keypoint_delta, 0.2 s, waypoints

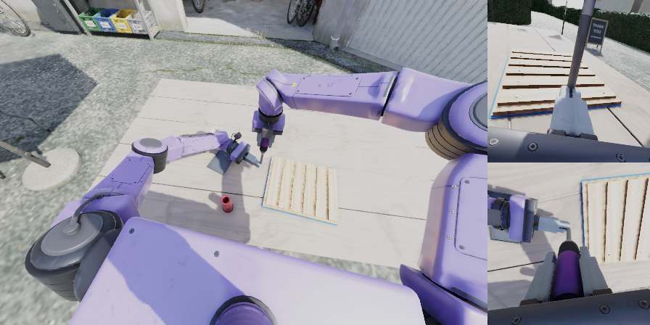R 76 470 359, 0 100 -1, 99 0 -16, 30. L 67 632 363, 83 12 -54, -55 0 -84, 2. Base. Camera 1466, 0 86 50, 100 0 0

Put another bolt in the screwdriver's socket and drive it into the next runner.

R500498499509500499491500502 L500499500503498503498498496 B500500500
